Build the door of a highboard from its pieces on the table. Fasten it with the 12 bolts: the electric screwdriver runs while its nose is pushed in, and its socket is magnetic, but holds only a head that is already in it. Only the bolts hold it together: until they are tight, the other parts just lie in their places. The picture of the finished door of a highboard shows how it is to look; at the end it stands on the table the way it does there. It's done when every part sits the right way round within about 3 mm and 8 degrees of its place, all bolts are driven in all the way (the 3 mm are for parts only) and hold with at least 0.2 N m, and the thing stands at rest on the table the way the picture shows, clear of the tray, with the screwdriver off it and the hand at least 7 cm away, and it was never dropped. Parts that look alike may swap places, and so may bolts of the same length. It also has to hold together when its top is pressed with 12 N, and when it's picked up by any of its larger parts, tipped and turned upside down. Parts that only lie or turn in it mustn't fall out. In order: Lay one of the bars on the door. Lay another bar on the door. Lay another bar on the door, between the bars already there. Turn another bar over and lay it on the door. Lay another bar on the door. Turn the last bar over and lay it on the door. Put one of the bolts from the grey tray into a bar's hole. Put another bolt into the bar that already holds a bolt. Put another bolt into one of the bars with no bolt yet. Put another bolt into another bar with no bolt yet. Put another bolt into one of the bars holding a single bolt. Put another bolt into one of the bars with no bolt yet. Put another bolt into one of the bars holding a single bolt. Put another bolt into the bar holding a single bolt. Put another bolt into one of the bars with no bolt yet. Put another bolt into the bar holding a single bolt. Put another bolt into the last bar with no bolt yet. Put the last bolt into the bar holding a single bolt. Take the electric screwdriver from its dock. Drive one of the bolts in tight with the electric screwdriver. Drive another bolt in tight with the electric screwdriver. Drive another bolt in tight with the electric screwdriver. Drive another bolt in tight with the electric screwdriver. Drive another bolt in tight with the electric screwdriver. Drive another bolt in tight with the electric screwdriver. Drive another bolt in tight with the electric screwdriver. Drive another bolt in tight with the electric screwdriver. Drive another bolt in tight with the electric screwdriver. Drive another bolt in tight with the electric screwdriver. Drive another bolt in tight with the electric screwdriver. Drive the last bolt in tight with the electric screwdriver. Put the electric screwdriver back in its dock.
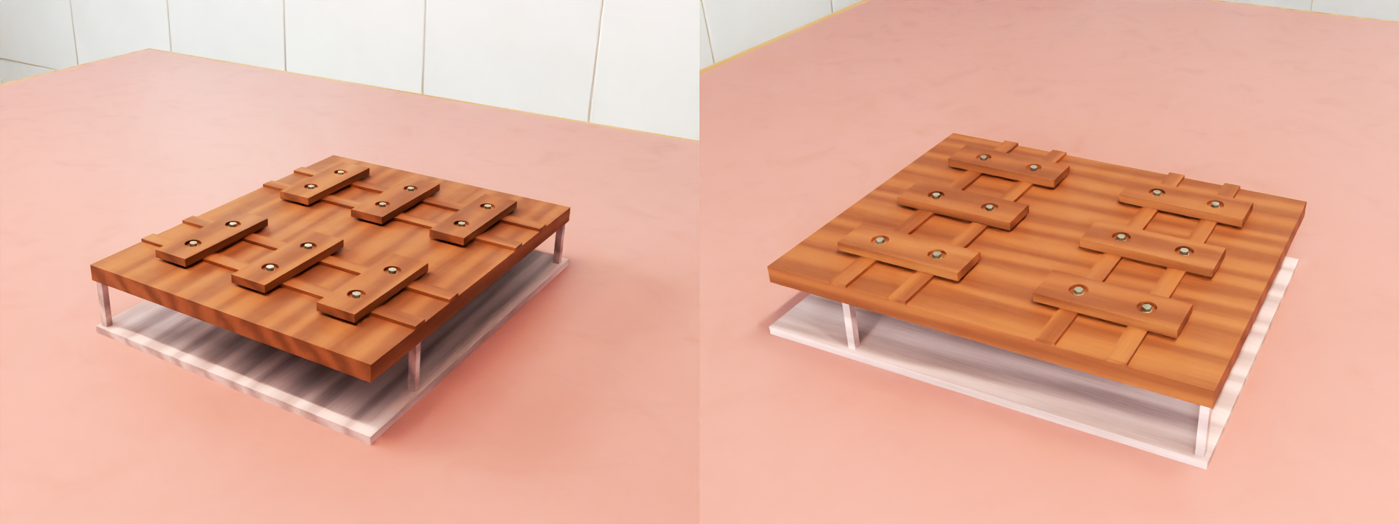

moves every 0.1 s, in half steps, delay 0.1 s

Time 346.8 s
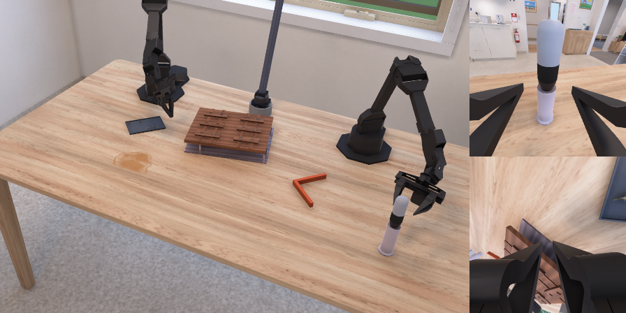C536 R449750653540583460477551583013 L641736512442527423420498560062

R436508518519562486500
R439508520519562486500
R439508522519562484500
R442510523517562484500
R442508525517564484500
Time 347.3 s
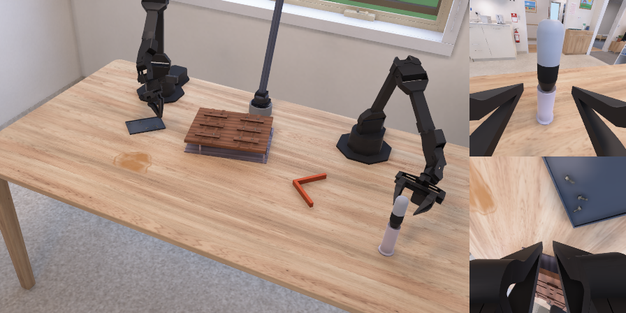C536 R438753658532585459520536591013 L641736512442527423420498560062

R446508526515564484500
R449508528515560486500
R449508528513560487500
R450506532513560485500
R450506533513562485500
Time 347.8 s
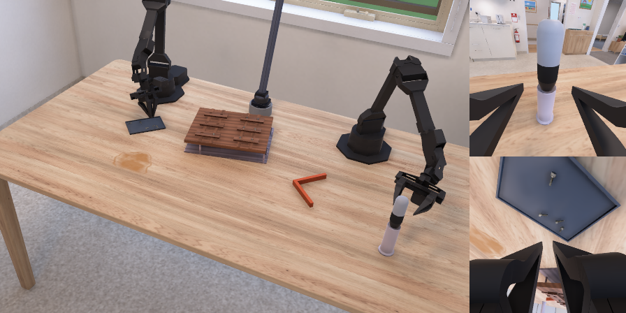C536 R429757663525588459557521580013 L641736512442527423420498560062

R452508535513564485500
R454510533511562485500
R457510530510560488500
R461514529510554488500
R469520525508542490500
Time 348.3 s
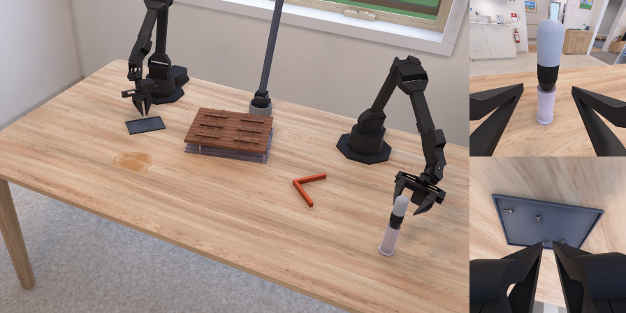C536 R420760670517590460587506550013 L641736512442527423420498560062

R476526520505530493500
R482528512503520497500
R487526507
R491520504
R492512502
